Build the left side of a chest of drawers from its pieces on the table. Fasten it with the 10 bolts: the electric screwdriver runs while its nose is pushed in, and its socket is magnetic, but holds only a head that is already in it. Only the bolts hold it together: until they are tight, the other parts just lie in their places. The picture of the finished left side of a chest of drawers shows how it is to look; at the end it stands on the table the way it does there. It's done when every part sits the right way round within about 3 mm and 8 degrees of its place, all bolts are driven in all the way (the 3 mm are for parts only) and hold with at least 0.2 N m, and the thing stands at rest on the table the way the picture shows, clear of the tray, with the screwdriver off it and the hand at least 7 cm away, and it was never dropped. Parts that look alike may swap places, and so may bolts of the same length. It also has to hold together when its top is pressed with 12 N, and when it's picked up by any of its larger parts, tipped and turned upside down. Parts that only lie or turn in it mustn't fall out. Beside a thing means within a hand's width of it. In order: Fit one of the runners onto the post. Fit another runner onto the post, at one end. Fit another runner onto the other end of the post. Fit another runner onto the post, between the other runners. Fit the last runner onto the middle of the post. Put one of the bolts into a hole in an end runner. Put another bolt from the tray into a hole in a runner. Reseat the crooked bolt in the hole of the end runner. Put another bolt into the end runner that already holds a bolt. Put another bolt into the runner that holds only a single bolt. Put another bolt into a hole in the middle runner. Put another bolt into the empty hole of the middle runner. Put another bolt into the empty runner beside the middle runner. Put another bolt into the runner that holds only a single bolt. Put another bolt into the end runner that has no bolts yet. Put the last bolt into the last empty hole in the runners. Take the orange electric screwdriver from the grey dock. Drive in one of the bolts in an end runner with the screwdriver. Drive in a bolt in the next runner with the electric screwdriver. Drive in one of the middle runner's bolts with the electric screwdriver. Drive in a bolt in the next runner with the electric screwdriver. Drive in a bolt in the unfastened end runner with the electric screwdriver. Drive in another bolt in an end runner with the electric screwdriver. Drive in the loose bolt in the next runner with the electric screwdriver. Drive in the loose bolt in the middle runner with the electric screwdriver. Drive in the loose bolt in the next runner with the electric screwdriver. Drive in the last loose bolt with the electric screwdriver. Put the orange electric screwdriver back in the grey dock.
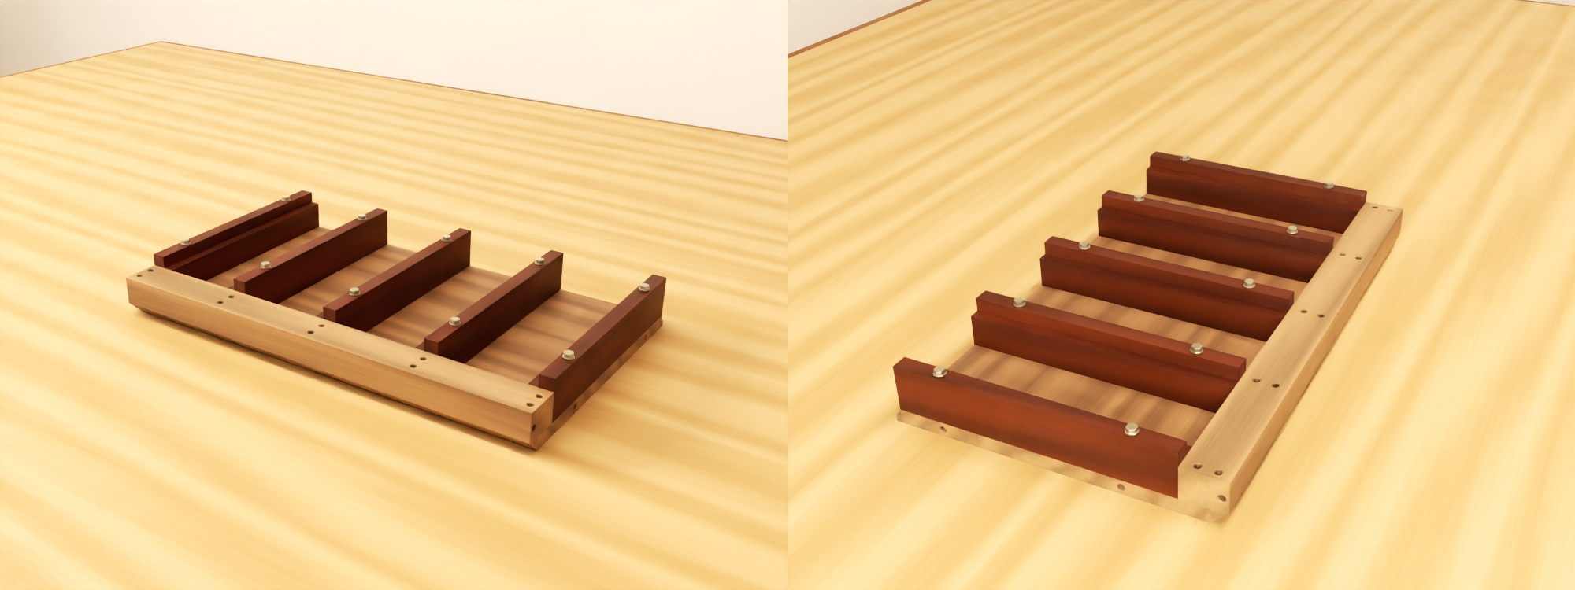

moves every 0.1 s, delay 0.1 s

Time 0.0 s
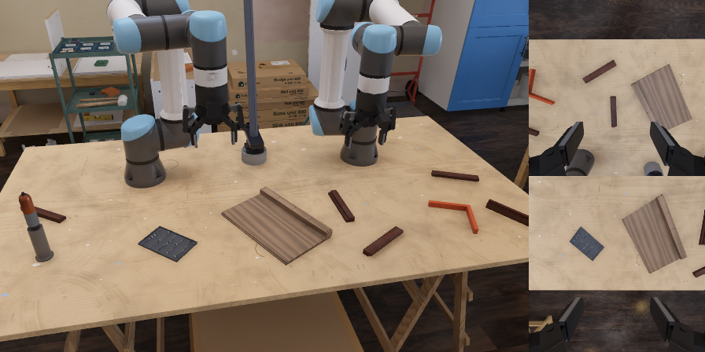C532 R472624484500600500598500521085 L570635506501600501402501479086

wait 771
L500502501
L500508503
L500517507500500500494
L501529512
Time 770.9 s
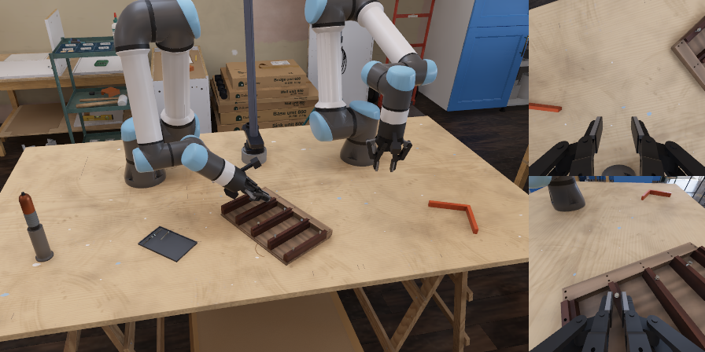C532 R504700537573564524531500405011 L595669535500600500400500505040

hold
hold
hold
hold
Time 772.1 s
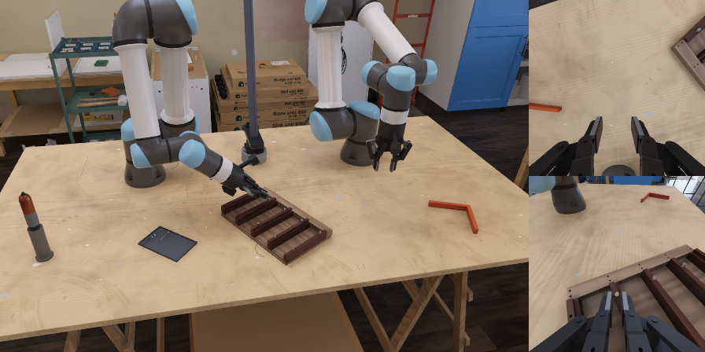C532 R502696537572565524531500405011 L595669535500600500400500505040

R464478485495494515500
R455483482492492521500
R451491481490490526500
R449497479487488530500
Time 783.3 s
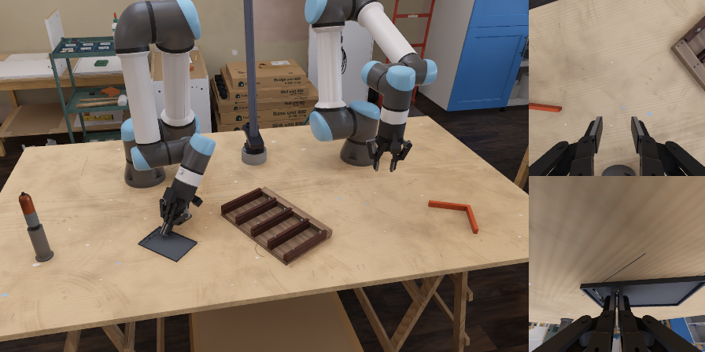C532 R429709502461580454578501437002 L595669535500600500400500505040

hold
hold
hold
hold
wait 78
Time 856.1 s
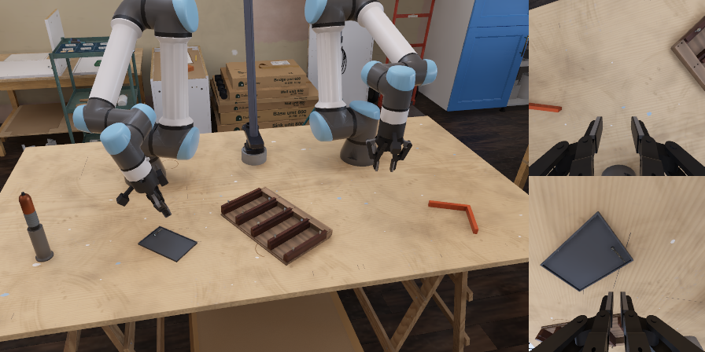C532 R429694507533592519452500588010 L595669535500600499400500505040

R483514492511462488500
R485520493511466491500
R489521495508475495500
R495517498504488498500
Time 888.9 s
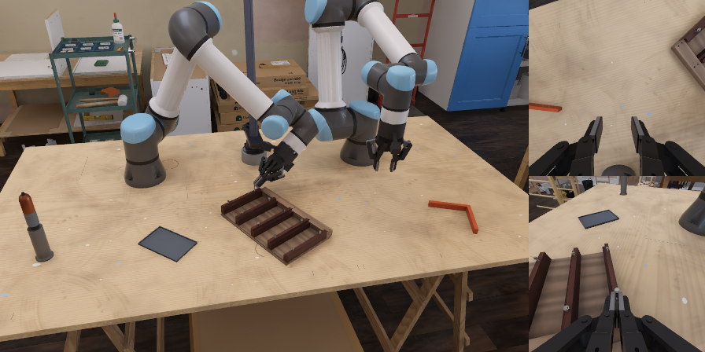C532 R498698554434564461450500586002 L595669535500600500400500505040

R500503500
R500503500
R500504500
R500504500
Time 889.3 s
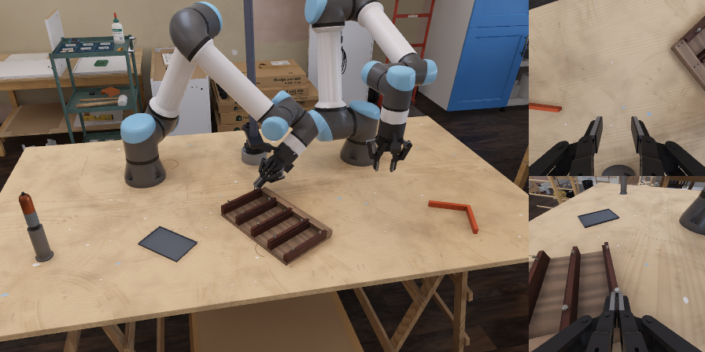C532 R498699554434564461450500586002 L595669535500600500400500505040

hold
hold
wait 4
R500500500500500500514
R500500500500500500505
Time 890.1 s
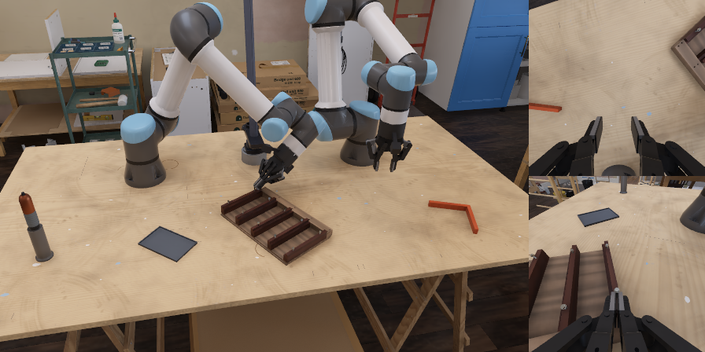C532 R498700554434564461450500586002 L595669535500600500400500505040

hold
hold
hold
hold
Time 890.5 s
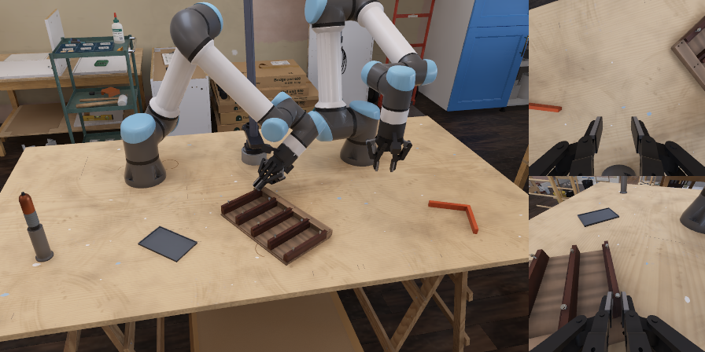C532 R498700554434564461450500586011 L595669535500600500400500505040

hold
hold
hold
hold
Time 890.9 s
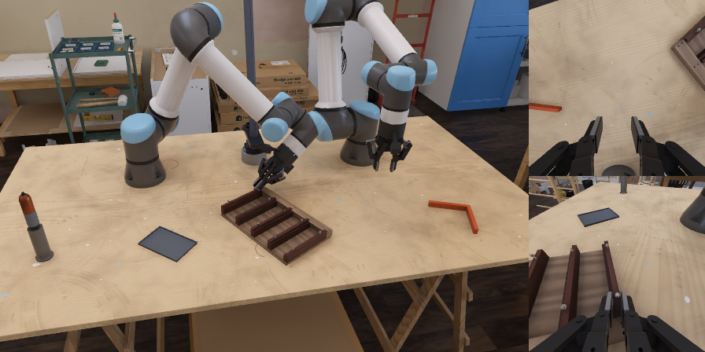C532 R498700554434564461450500586011 L595669535500600500400500505040

hold
hold
hold
hold
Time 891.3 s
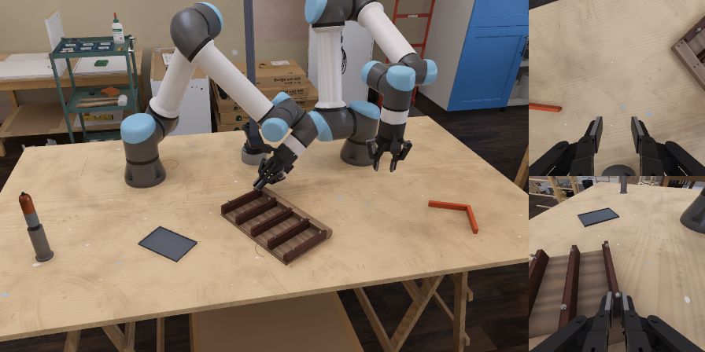C532 R498700554434564461450500586011 L595669535500600500400500505040

hold
hold
hold
hold
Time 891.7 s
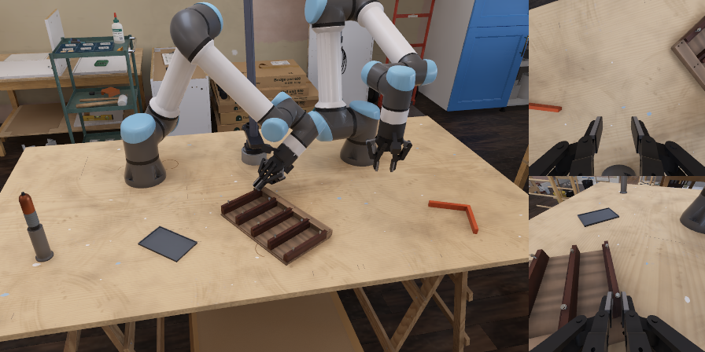C532 R498700554434564461450500586011 L595669535500600500400500505040

hold
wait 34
R500499500
R502492502
R503482503500501500504
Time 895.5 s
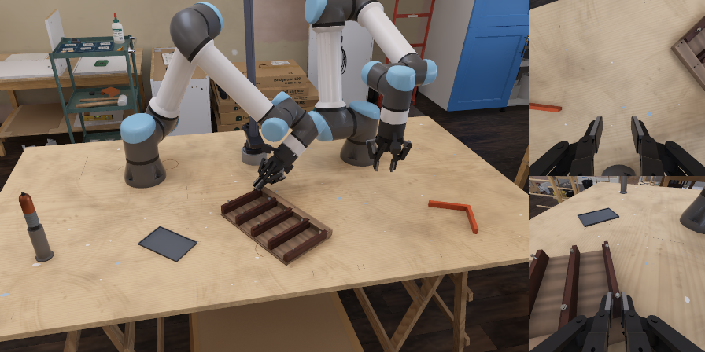C532 R498699554434564461450500586011 L595669535500600500400500505040

R492473497501504499500
R477469489501508498500
R464471483502513496500
R456476480502517495500
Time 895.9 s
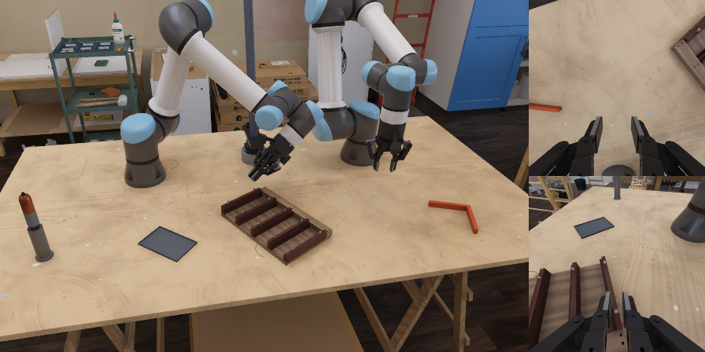C532 R492688552433566468457500590015 L595669535500600500400500505040

R454481479502519495500
R453483478502521495505
R452485478501523494500
R453486478500525493507
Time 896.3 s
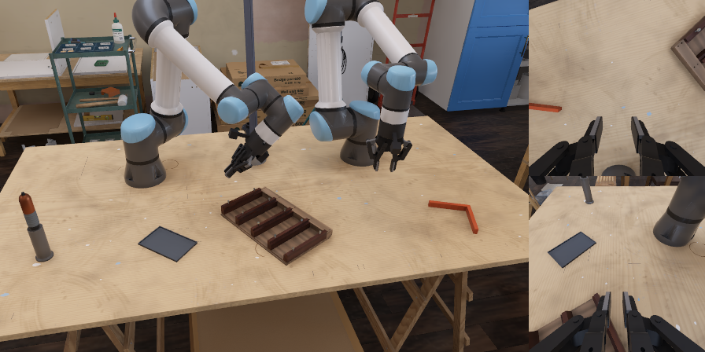C532 R472680542433573490485500599021 L595669535499600499400499505040

R454486478500526492500
R454486476499527492504
R453486476498528492500
R453487476497529492504
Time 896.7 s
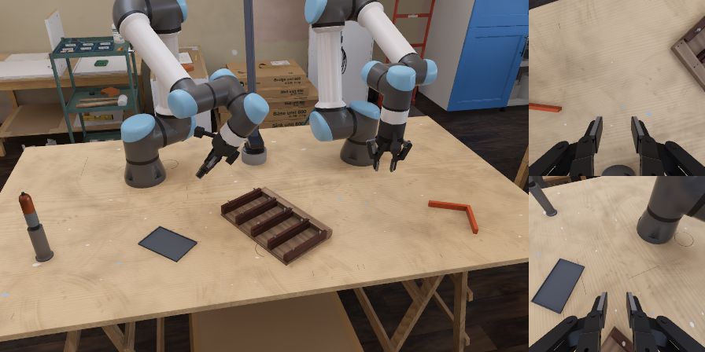C532 R452674532443581514524500597027 L595669535499600499400499505040

R453487477496529492500
R453487477495530493504
R454487477494530494500
R452487475493531494504
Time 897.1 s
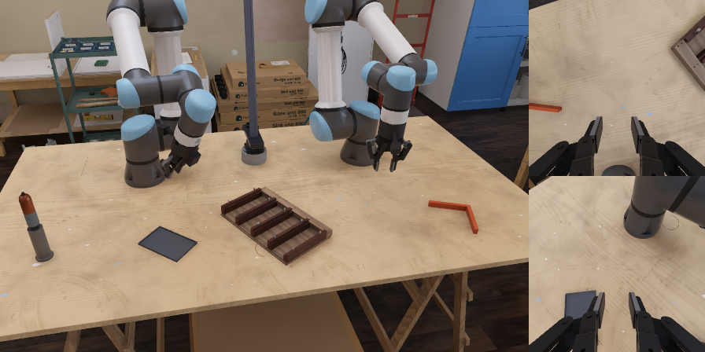C532 R432669523464588530563500577034 L595669535499600499400499505040

R451487475492531494500
R451486475492531495504
R452485474492530497500
R453486473491529498504
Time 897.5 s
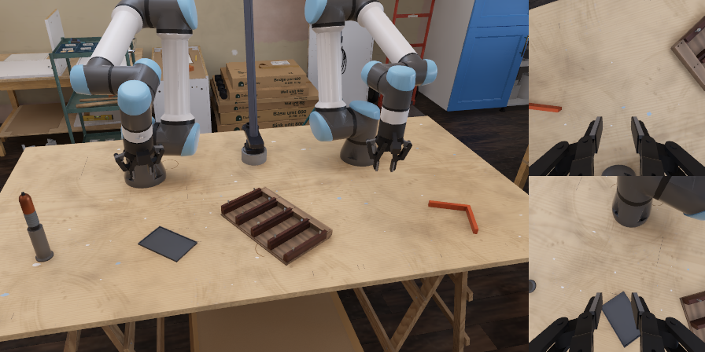C532 R411663512487594531591499541041 L595669535499600499400500505040

R454487473491528499500
R454487473491528500503
R452487474491528501500
R453487476492526501503
